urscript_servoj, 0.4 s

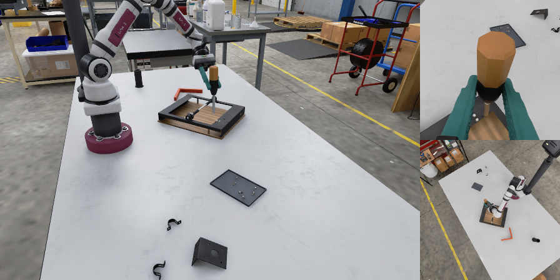R joints -22 37 99 -81 93 -69, 405 -41 199, 6 -83 -56, -100 -6 -2, 30. Camera 53 -998 575, 29 81 -52, 94 -33 1
servoj([-0.3890, 0.6401, 1.7218, -1.4223, 1.6163, -1.2119])
rq_move(158)

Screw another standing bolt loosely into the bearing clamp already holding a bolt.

servoj([-0.4052, 0.7015, 1.6146, -1.3270, 1.8779, -1.2059])
rq_move(254)
